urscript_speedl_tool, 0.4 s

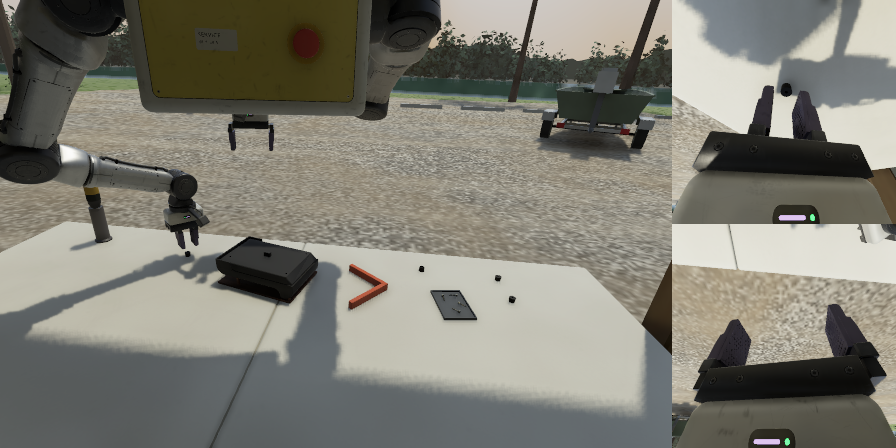R -231 212 1027, 0 100 -1, -99 0 -14, 94. L -414 478 935, 0 100 0, -77 0 -63, 26. Base. Camera 1287, 1 40 92, 100 -3 0

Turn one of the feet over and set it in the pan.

speedl(in_tool([0.000, 0.000, 0.000, 0.00, 0.00, 0.00]), a=5) # right
rq_move(0) # right
speedl(in_tool([-0.013, 0.008, 0.039, 0.00, 0.00, 0.04]), a=5) # left
rq_move(184) # left
set_base([0.000, 0.000, 0.000])
